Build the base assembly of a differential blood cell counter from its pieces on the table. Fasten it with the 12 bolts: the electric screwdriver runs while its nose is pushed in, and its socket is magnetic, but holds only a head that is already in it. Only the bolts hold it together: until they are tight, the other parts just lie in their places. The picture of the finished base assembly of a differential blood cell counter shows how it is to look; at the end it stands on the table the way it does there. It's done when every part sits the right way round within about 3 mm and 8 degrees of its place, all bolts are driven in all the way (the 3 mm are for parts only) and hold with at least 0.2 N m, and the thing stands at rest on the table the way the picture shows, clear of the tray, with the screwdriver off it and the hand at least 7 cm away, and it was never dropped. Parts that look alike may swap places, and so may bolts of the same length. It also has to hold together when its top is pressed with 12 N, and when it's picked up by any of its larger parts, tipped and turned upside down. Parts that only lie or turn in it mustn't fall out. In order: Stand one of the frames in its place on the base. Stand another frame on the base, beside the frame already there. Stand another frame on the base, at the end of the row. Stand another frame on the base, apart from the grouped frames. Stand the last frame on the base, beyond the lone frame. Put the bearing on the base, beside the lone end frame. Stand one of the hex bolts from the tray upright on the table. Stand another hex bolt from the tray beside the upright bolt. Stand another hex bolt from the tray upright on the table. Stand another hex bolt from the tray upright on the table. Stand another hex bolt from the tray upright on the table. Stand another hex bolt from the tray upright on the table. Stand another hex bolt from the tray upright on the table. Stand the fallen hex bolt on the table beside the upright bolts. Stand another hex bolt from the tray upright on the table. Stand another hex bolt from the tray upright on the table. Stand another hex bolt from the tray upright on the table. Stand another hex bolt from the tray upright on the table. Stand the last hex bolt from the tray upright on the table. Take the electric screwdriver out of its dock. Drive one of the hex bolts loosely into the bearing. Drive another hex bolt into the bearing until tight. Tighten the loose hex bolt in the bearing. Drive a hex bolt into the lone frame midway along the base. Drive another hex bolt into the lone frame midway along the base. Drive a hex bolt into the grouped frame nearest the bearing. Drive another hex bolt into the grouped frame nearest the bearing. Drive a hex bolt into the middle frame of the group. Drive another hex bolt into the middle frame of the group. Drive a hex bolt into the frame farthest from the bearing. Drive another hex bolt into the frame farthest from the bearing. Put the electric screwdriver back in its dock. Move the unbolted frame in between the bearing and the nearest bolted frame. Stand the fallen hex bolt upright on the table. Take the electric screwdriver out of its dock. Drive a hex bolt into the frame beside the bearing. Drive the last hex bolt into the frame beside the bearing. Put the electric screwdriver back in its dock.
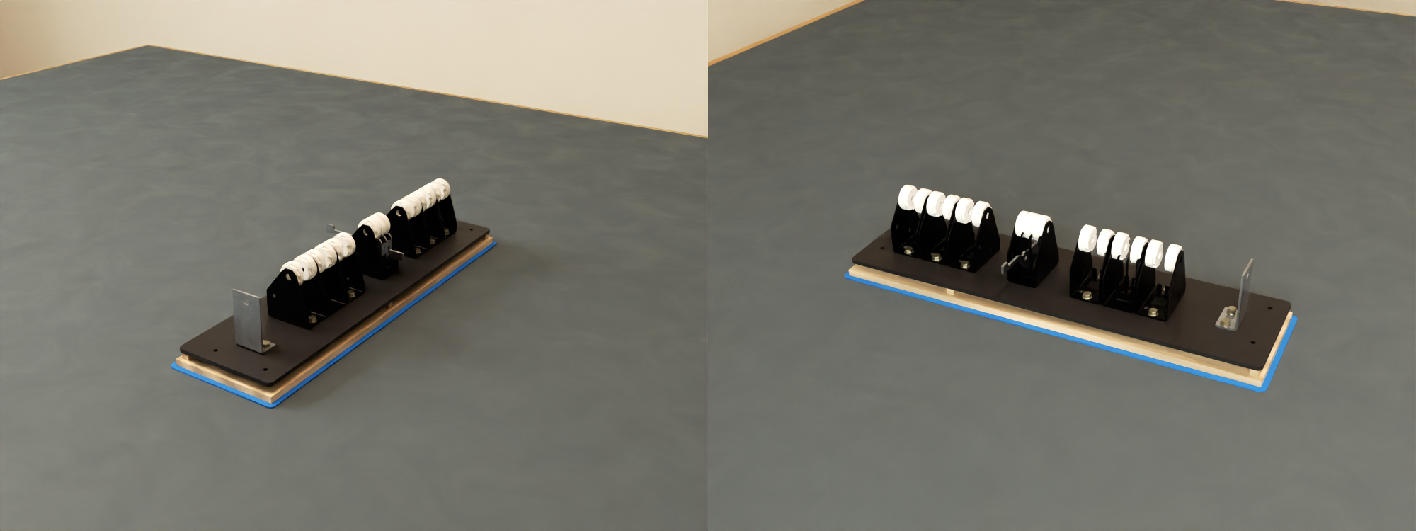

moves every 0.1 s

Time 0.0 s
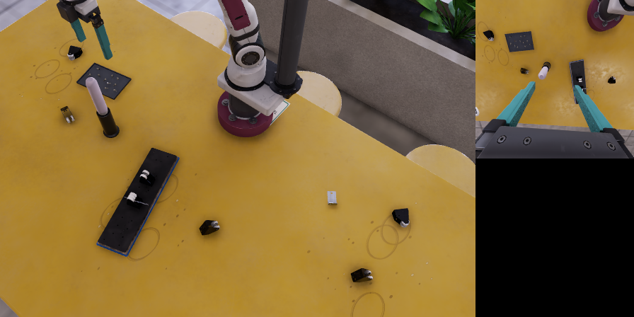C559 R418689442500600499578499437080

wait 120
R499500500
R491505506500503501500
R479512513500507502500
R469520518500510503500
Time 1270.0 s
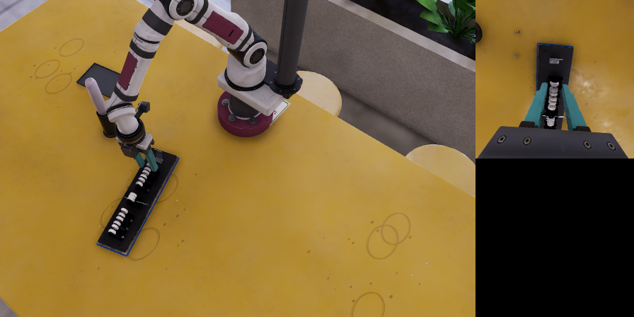C559 R440764405509600498592491463030

R500507500
R500503500
R500501500
hold
R500500500500500500470
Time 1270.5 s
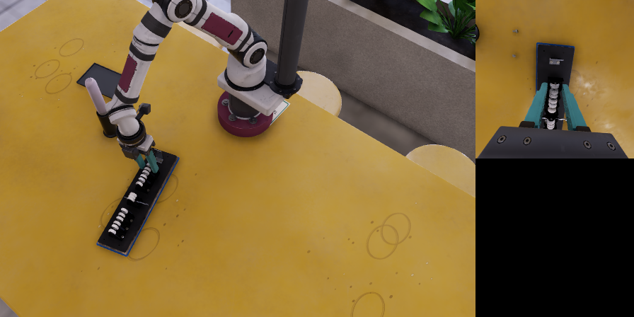C559 R440765405509600497592491463030

hold
hold
hold
hold
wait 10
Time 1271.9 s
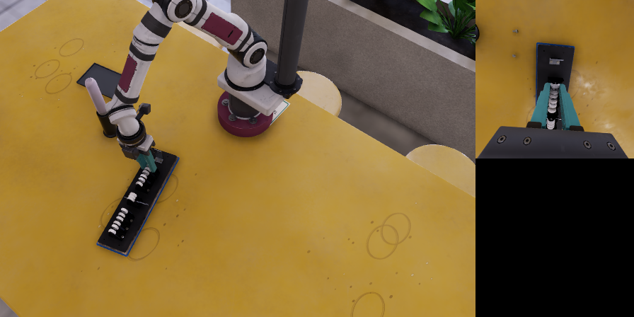C559 R440765405509600497593491463018

R500499500501500502500
R499499500502500504500
R498499500502500505500
R498501500502500505500
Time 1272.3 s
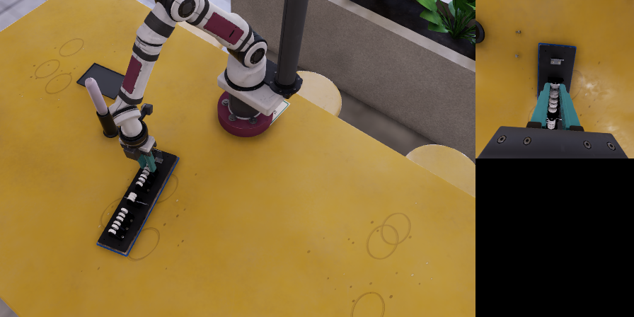C559 R440765405503600500593497463018

R499502500501500504500
R500503500
hold
hold
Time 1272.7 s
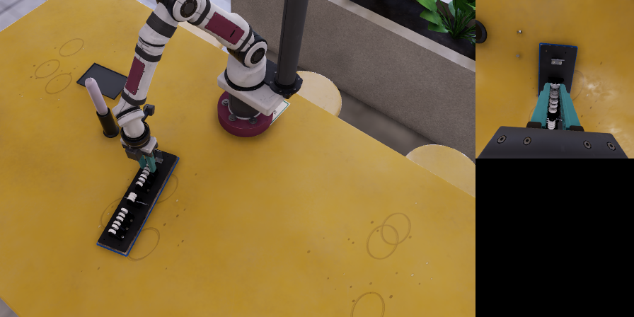C559 R440765405501600500593499463018

R500502499
hold
hold
R501501500
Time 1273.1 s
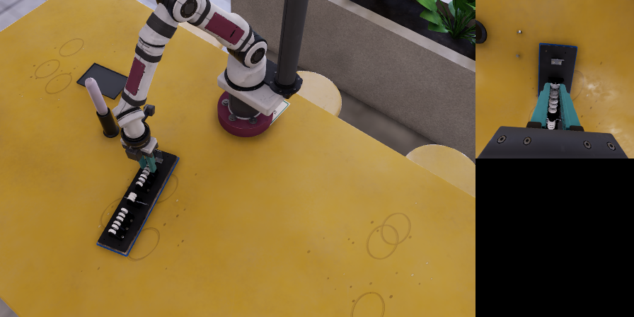C559 R440765405501600501593499463018

hold
R500502501
R499501501
hold
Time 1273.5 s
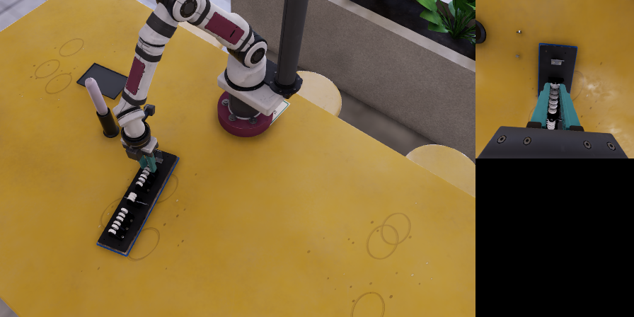C559 R440766405501600500593499463018

R498501500
R498501499
R498501498
hold
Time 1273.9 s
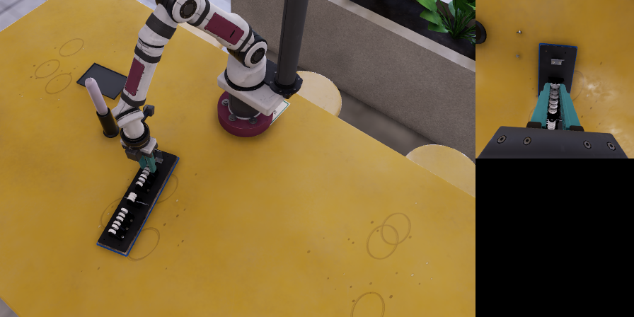C559 R440766405502600501593499463018

R499501497
R500501497
R501501498
R502501498
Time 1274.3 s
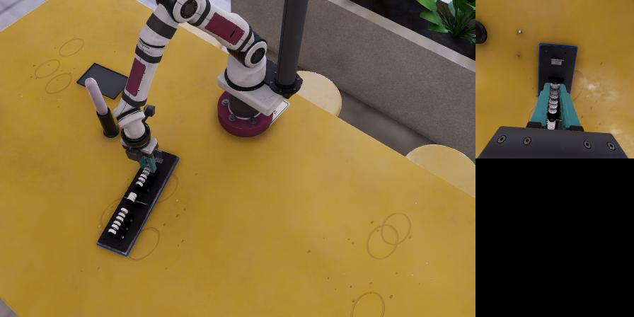C559 R440766405500600501593500463018

R502501499
R501501500
R500501501
R499501501
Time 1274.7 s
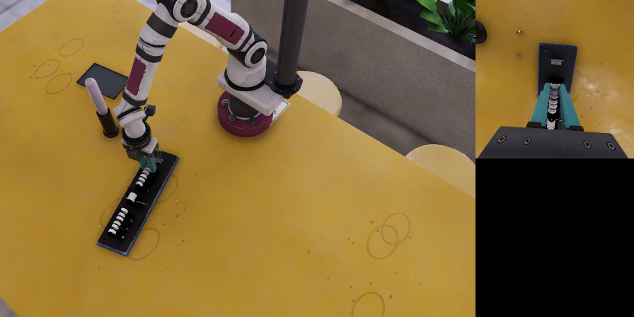C559 R440766405501600500593499463018

hold
R499501500
hold
hold
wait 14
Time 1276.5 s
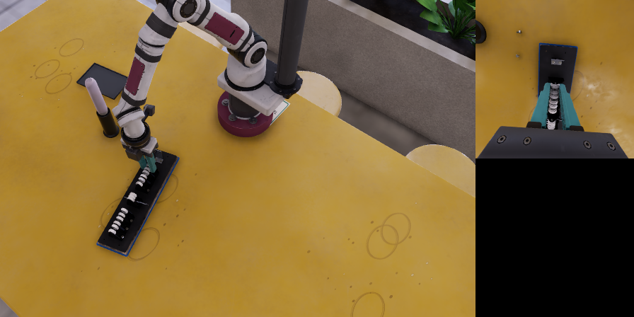C559 R440766405501600500593499463018

R500501500500500500514
R500501500500500500512
hold
hold
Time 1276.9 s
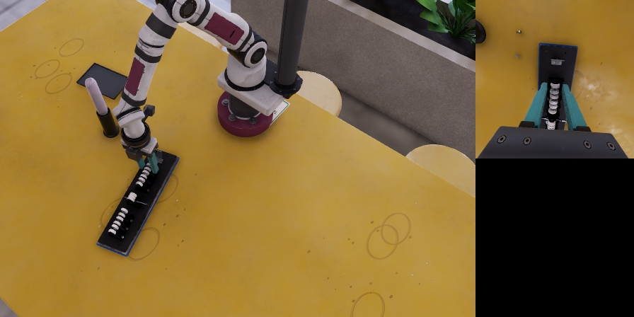C559 R440766405501600500593499463030

R500497500
R499487500
R499479501
R500481500
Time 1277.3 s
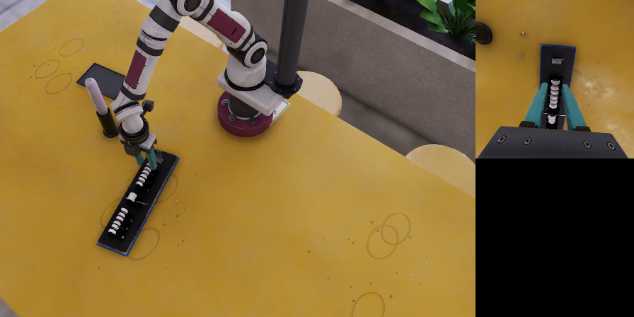C559 R440760406501600500593499463030

R501488499
R500495499
hold
hold
hold
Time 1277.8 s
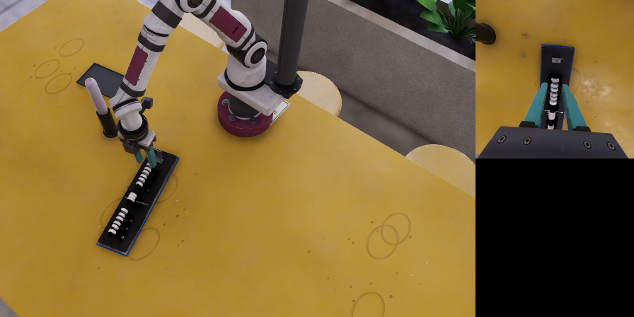C559 R440758405501600500593499463030

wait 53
R499495502500503500500
R497490505500508501500
R492488510500516501500
R489490516500523501500
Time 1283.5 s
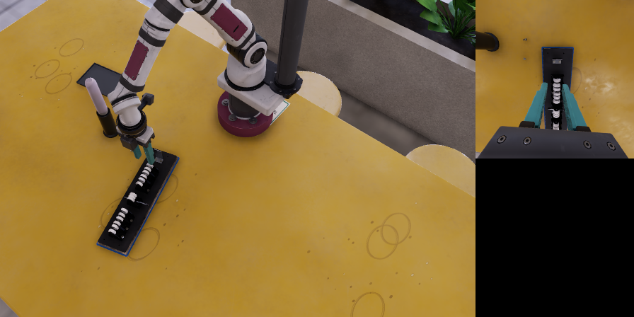C559 R438755407500600500588500452030

R487493520500527501500
R488496521501529501481
R488500521501530501500
R488503522500530502500
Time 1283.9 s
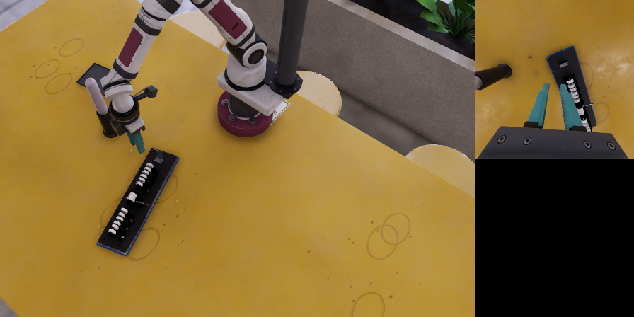C559 R433753416499600501562501422016

R489507523500530502500
R491509524500530502500
R492513524500530502500
R494516523500529502500
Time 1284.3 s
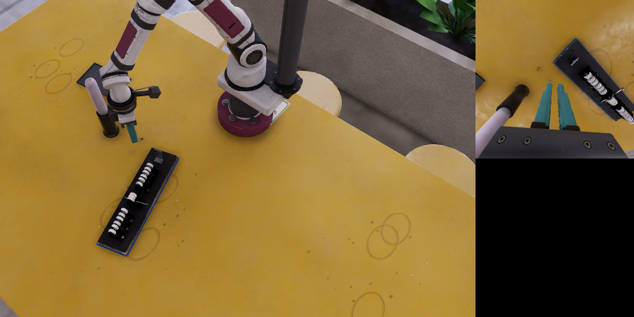C559 R429757425497600501524501403011

R495520522500529501500
R495522522500529501500
R495524521500527502500
R495526519500524502500
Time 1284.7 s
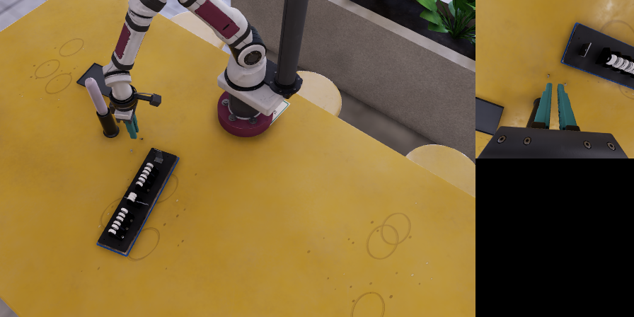C559 R427766434496600502483501401011

R496521513500516501500
R498514507500508501500
R500506502
hold
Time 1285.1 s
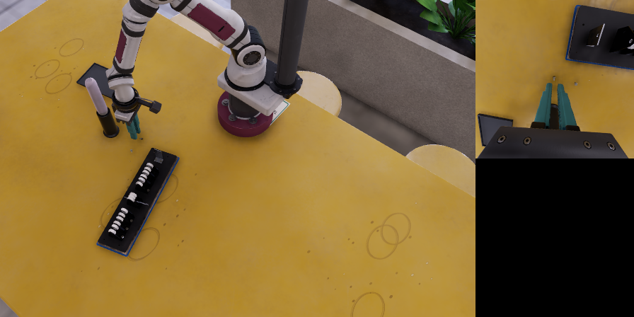C559 R426772438495600502468500405011

R500500500500500500500
hold
hold
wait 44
R502501500
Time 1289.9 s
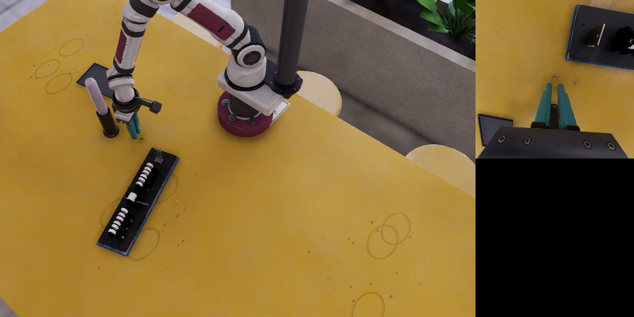C559 R426772438495600502468500405011

R506504499500499500500
R509506498
R510508498500499500500
R508508499
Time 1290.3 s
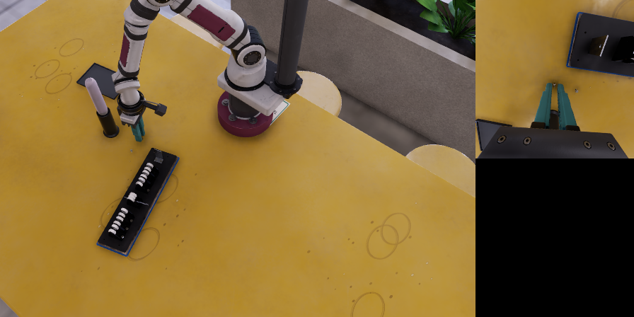C559 R429775438495600502469501405011

R505508499
R502507499
R501505499
R500502500
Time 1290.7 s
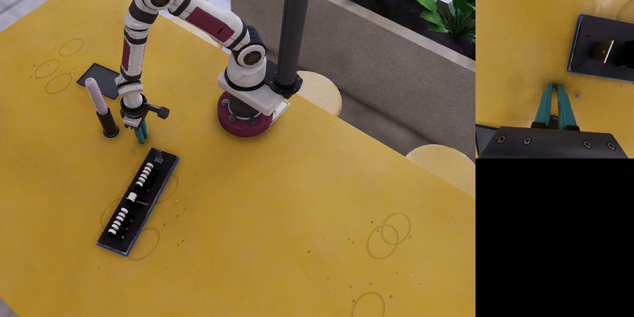C559 R430777437495600502469501405011

R500501500
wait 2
R500501500500499500489
hold
R500501500500500500500
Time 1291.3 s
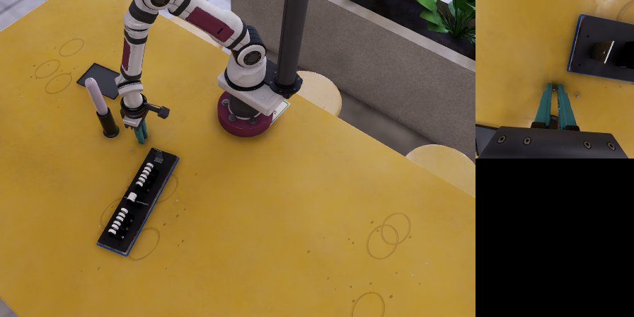C559 R430777437495600502470500405006

hold
hold
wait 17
R501496502500501499500
R504491505500502498500
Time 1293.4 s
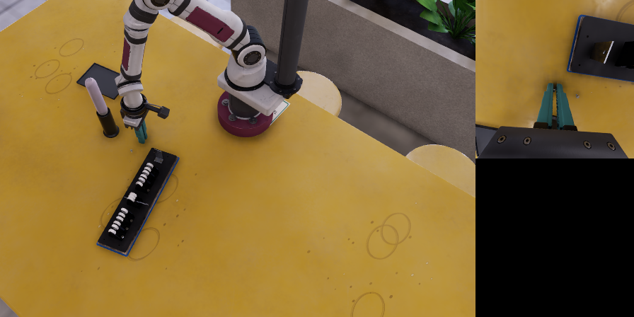C559 R431777437495600502469500405006

R513488513501506493500
R524489521501512487500
R531489523499517482500
R534489520496519480500
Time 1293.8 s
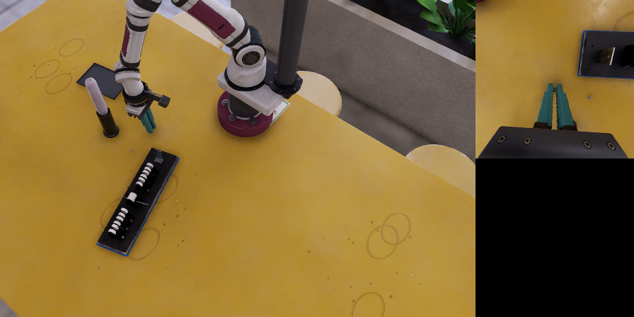C559 R439772444510599501456505410006

R534490513494520479500
R534490506492521479500
R531490499489521480500
R527490494487521482500
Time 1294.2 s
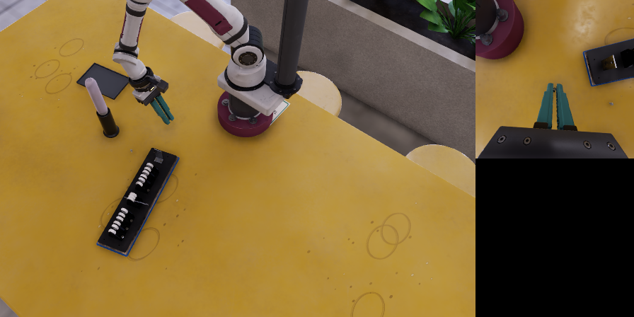C559 R452768447535592483434511426006

R520491490485521484500
R513491488484522486500
R506492487483522489500
R500494486483523491500
